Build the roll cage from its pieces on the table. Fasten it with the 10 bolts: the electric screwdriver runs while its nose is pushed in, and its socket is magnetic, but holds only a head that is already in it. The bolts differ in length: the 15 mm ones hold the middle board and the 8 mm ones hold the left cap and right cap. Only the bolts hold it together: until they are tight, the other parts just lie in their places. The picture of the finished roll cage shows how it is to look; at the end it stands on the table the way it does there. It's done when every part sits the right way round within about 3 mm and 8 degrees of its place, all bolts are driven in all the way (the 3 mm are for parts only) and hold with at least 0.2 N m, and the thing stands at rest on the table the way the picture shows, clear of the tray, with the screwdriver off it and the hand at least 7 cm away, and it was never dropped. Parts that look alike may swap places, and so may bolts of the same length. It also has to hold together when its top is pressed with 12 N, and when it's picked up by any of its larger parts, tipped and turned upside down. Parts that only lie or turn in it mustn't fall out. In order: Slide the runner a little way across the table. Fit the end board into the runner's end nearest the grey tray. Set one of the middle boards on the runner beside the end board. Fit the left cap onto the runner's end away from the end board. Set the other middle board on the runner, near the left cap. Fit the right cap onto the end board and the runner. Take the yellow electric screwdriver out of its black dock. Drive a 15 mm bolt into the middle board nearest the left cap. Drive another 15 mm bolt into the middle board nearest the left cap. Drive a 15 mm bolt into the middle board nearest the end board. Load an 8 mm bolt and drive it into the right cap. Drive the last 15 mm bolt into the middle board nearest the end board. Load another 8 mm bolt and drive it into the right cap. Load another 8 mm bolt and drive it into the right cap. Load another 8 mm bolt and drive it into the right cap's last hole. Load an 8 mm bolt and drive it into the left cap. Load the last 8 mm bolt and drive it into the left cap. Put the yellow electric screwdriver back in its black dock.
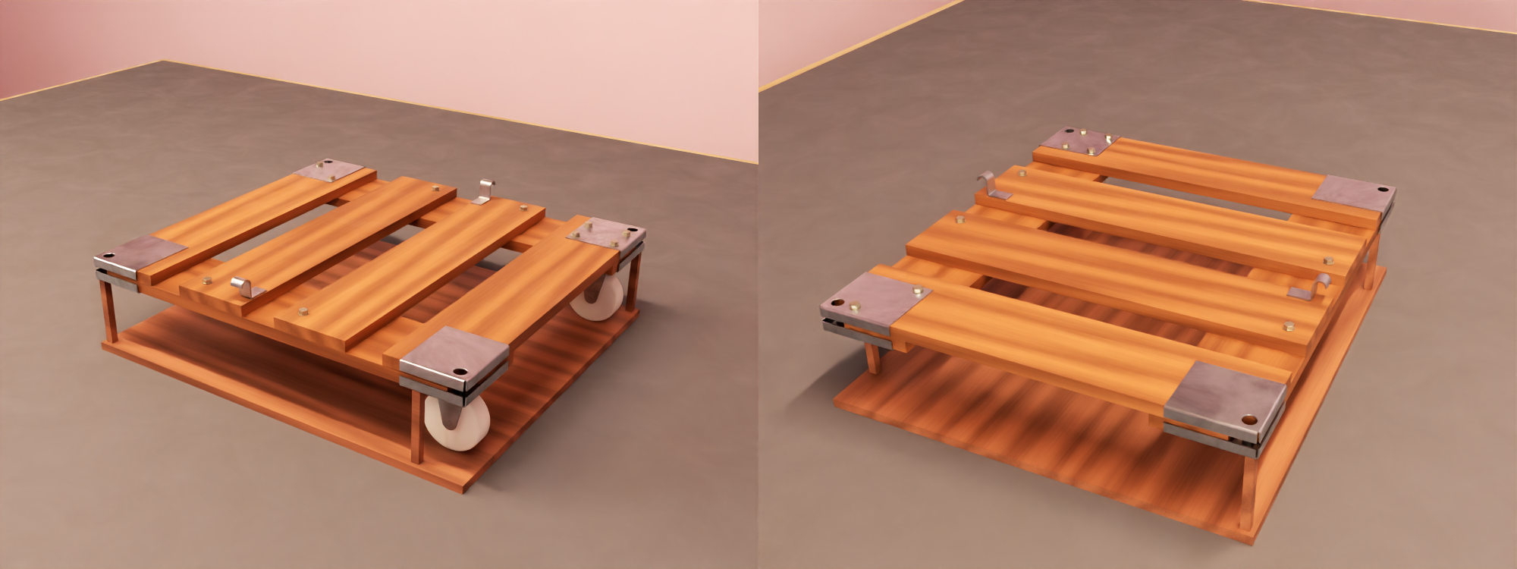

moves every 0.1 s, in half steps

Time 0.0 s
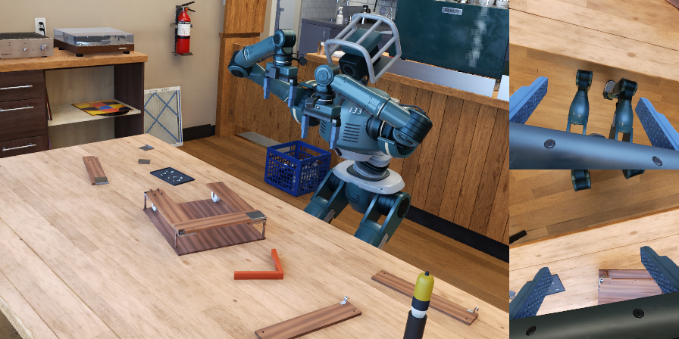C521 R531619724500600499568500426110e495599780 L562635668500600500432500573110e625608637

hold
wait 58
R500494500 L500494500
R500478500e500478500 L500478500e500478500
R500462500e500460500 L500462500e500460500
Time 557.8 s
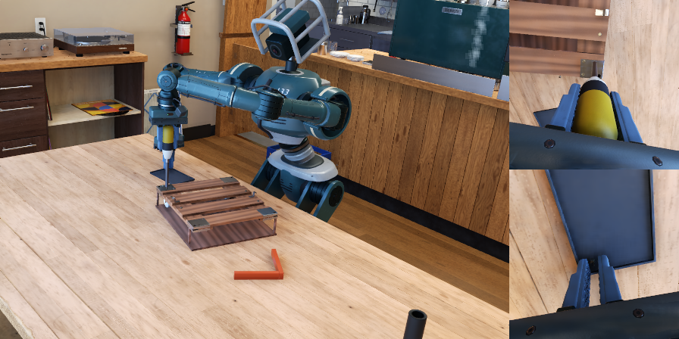C521 R434699749499600500431500428012e427623821 L445648661500600501407501464035e519604655

Re499490498
Le499506504
Re499490498
Le499508504
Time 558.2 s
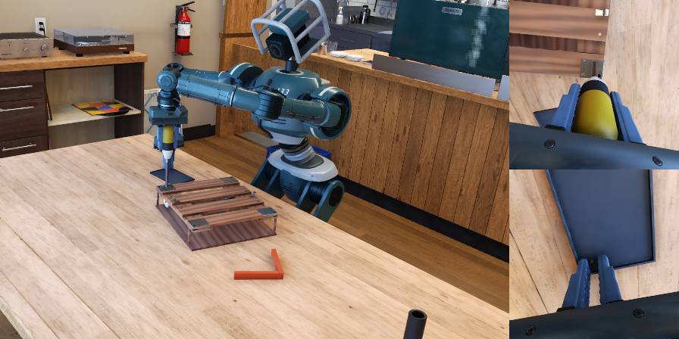C521 R434699749499600500431500428012e427623821 L445648661500600501407501464035e519604655

Re499490498
Le499506504
Re499490498
Le499508504
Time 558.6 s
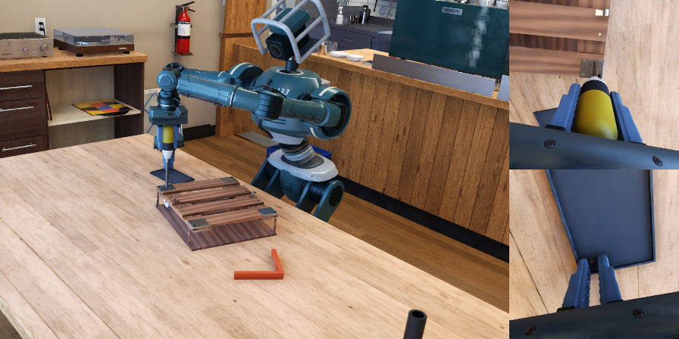C521 R434699749499600500431500428012e427623821 L445648661500600501407501464035e519604655

Re499490498
Le499506504
Re499492498
Le499508504
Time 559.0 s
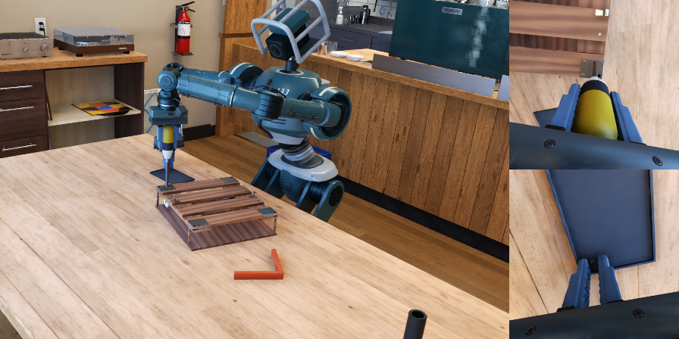C521 R434699749499600500431499428012e427623821 L445647661500600501407500464035e519604655

Re499490498
Le499508504
Re499490498
hold
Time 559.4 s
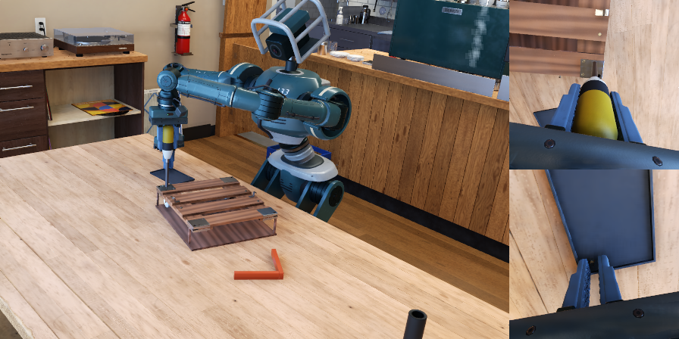C521 R434699749499600500431500428012e427623821 L445648661500600501407501464035e519604654

R500500500
R502510501
R500510500
R500510500 L499498498
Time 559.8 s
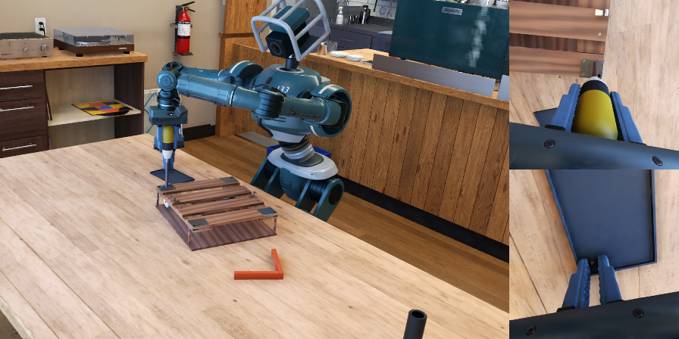C521 R434700749499600500431500428012e427622820 L445647661500600501407500464035e519603654

L501500498
R500504500 L502502499
L502502501
R501502502500500500488 L501500504
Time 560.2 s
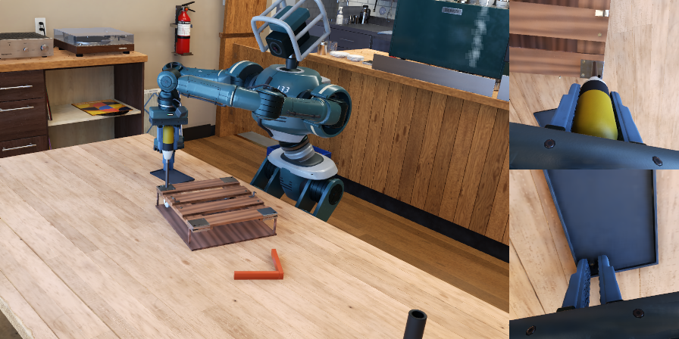C521 R434701749499600500431500428012e427623820 L445648661500600501407500464035e519604654

L501500502
R500502500 L498500499
L499502498
hold
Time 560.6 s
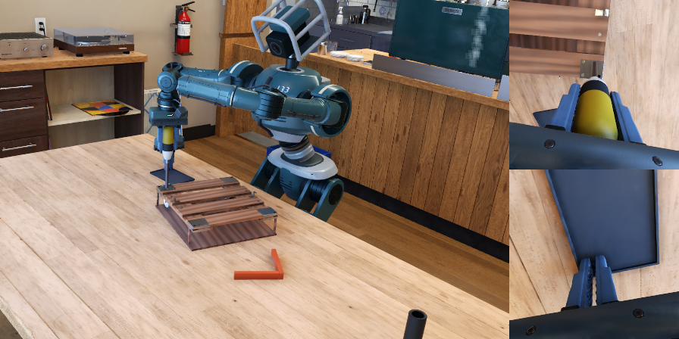C521 R434701749499600500431500428006e427623820 L445648661500600501407500464035e519604654

hold
R500502500 L500498500
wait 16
L500494500
L500490500
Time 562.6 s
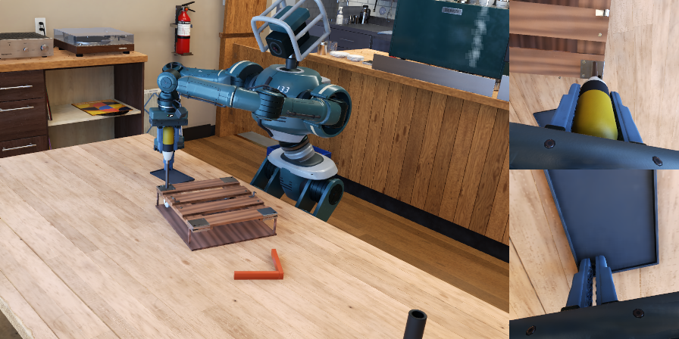C521 R434701749499600500431500428006e427623820 L445648661500600501407500464035e519604654

hold
hold
hold
L500500500
hold
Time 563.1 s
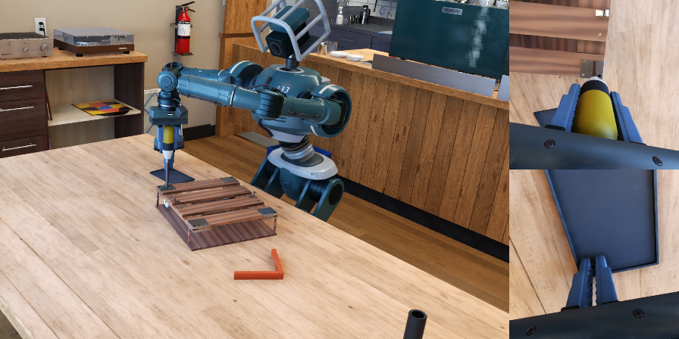C521 R434701749499600500431500428006e427623820 L445648661500600501407500464035e519604654

L499500502
L498500501
hold
L501500498
